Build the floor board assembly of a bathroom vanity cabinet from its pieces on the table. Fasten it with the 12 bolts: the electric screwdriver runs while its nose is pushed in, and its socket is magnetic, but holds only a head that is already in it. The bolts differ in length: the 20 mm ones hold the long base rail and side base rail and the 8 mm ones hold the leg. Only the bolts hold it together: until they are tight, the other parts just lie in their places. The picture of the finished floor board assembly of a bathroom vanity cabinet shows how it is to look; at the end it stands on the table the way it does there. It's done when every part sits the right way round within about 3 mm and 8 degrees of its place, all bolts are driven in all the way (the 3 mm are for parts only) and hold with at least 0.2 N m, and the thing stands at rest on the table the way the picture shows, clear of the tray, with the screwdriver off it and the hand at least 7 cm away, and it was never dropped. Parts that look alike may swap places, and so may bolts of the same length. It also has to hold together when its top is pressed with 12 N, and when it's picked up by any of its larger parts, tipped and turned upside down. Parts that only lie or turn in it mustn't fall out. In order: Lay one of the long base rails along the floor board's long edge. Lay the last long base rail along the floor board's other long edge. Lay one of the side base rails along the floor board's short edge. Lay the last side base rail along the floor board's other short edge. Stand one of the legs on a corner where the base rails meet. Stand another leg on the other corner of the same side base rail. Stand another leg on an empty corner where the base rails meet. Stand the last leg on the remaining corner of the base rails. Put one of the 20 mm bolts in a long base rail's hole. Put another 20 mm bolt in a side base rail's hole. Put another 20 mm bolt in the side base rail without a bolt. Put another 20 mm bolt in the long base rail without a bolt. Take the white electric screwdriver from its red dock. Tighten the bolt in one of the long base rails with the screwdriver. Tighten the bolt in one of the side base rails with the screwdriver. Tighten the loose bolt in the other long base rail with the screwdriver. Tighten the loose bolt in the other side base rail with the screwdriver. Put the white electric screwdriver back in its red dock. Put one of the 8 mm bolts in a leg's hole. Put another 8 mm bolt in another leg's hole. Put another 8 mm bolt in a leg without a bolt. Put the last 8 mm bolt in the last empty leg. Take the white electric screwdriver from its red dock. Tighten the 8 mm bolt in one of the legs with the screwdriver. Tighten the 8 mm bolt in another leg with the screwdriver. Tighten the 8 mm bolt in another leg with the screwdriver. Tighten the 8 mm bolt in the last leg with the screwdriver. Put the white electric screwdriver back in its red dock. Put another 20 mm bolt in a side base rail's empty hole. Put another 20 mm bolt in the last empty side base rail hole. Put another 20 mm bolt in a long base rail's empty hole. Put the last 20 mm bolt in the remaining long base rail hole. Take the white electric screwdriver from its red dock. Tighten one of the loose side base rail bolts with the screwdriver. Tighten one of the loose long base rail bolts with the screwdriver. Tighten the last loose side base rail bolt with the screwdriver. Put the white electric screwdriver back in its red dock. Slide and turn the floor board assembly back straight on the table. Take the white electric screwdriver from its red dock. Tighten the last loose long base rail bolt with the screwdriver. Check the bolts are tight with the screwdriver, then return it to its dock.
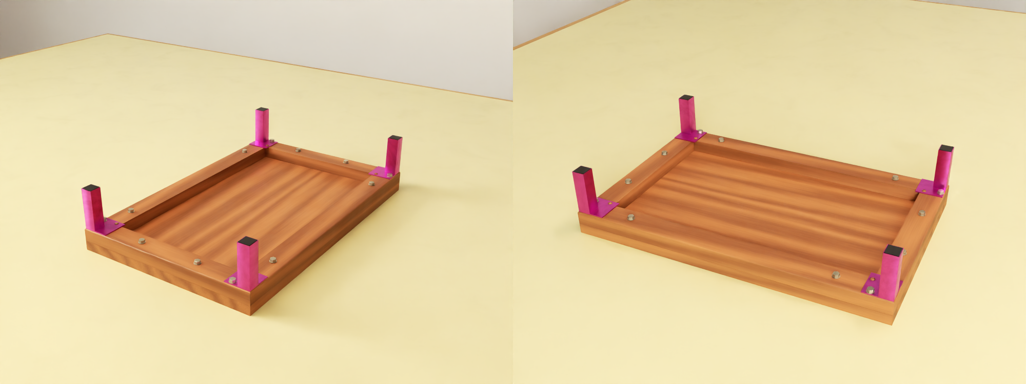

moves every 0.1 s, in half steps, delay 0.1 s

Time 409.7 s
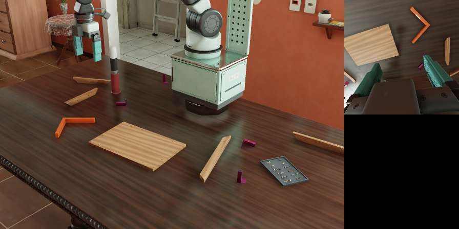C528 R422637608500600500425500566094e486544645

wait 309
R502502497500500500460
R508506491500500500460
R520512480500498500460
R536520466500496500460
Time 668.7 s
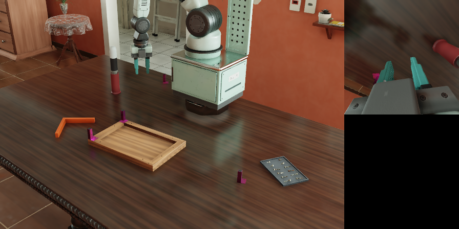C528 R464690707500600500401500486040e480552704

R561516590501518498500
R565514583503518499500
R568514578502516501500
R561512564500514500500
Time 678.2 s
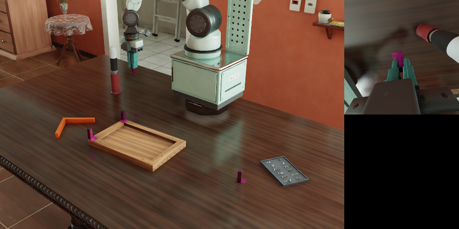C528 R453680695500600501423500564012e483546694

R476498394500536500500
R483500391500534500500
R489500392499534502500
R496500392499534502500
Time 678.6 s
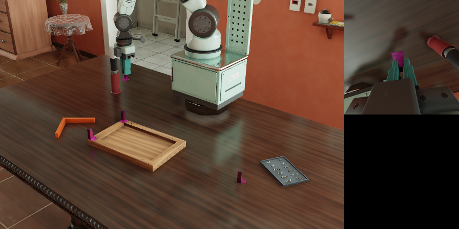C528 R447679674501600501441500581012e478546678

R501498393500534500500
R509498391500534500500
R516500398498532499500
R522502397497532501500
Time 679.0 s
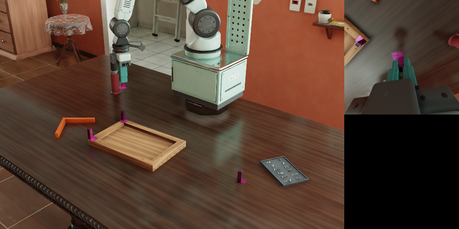C528 R447679651500600501463499593012e478546660

R527502396500534500500
R535502399500532500500
R543502401500532500500
R551504404500532500500
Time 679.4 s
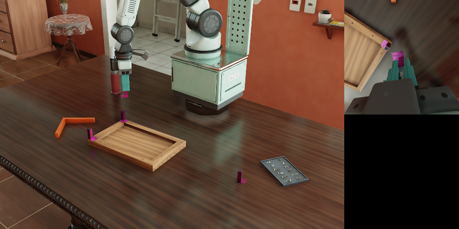C528 R453680630500600501486499599012e482547644

R556506410500532500500
R565508416498532499500
R573510426498530499500
R579516430500530500500
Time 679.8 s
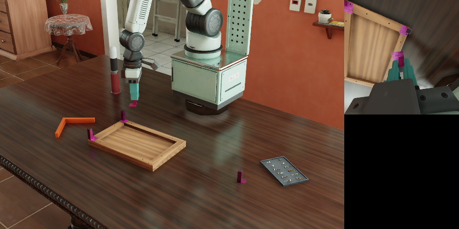C528 R464681611500600501509499600012e491548630

R581518434500530500500
R583520435500532500500
R581518438499530502500
R585520439500530500500
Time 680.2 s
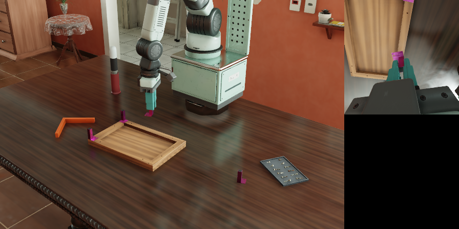C528 R481684597500600501531499595012e503550617

R584520440498530499500
R579524444498528499500
R571528451498524499500
R552532465500518500500
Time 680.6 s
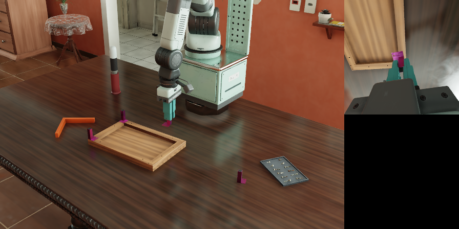C528 R498689584500600500550500586012e516554607

R533534476500512500500
R517534489
R507530497
R502522501
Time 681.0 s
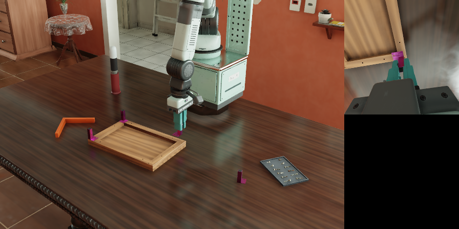C528 R506696579500600500558500581012e521560601

R500514500
hold
hold
hold
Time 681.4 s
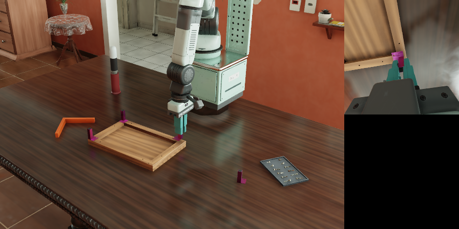C528 R506699579500600500558500581012e519563599

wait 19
R500502500
R503502499
R508504498
R512504496
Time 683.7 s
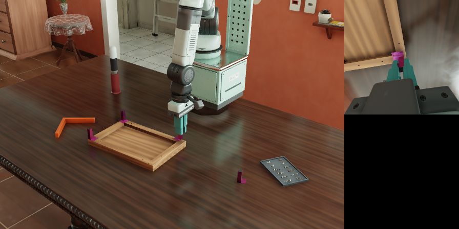C528 R507699579500600500558500581012e519563599

R512506496503502499500
R509504497
R507504500
R503504499
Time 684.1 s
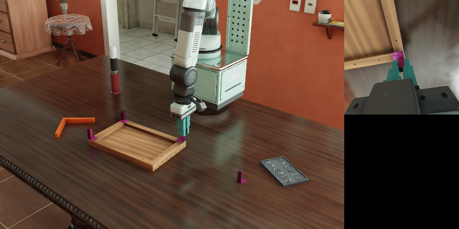C528 R509700578501600501559499581012e522564597

R500506500
hold
R500504500
R500504500
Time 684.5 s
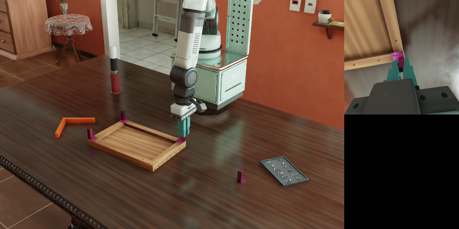C528 R509701578501600501559499581012e522565597

R500504500
hold
hold
hold
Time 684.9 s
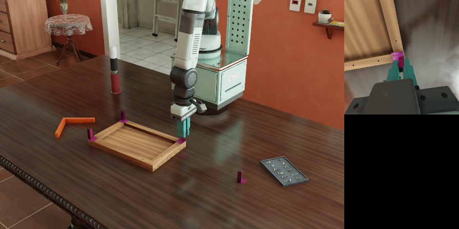C528 R509702578501600501559499581012e521565597

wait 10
R500502500
hold
hold
hold
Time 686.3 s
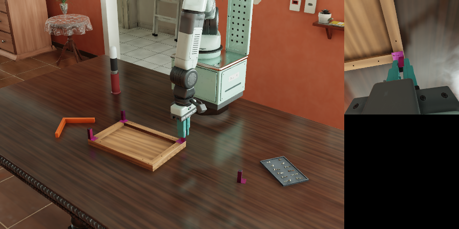C528 R509702578500600501559499581012e521565597

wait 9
R500500500500500500514
R500500500500500500510
R500498500
hold
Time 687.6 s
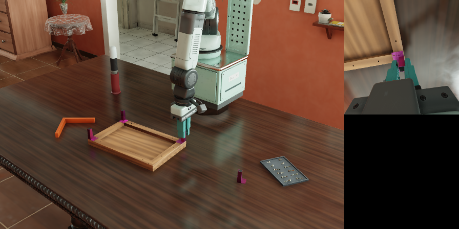C528 R509702578500600501559498581022e521565597

hold
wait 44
R500494500
R501486498
R504474493498498499500
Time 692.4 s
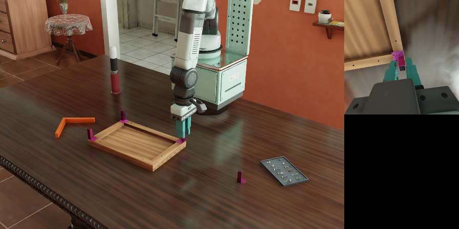C528 R509701578501600501559499581022e522565597

R509462487498498496518e505472522
R520452473494496494500
R532446459494494491500
R547448440492490487500
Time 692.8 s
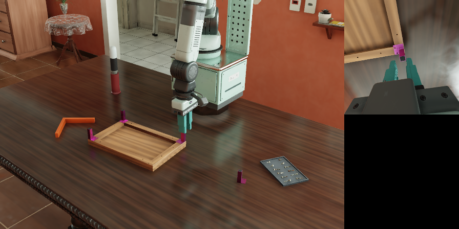C528 R511694575503600499557499582029e523560601

R555456426489488483500
R564468417489488481500
R564478417489488481500
R565488418487486480500
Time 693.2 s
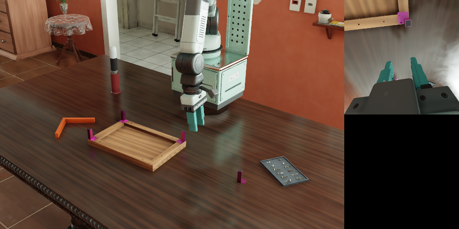C528 R522685561514599493551499586040e524556604

R566494417488486478500
R564504417490486479500
R565512418490486479500
R562526423490488479500
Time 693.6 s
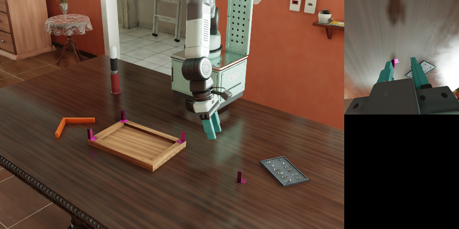C528 R535684544529595488542499591040e522562599

R556538429489488481500
R546546437492490483500
R537544448494492487500
R527538463495494490500
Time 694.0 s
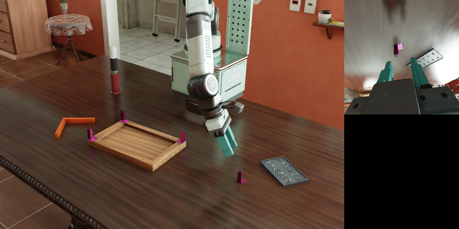C528 R547690529542589485533500594040e518576590

R520524477495496492500
R507512490
hold
R500500500
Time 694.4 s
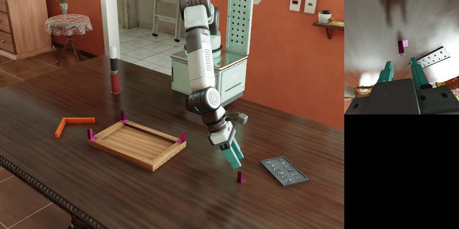C528 R551696523548587485530500595040e517584586

hold
R500500500
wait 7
R500502500500500500488
R502506501
R504512501
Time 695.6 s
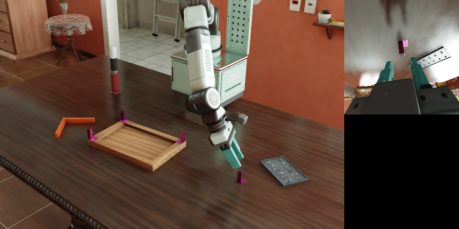C528 R551696523547587484530500595040e517585586

R506522499
R508530498501500498500
R508536498
R508536498
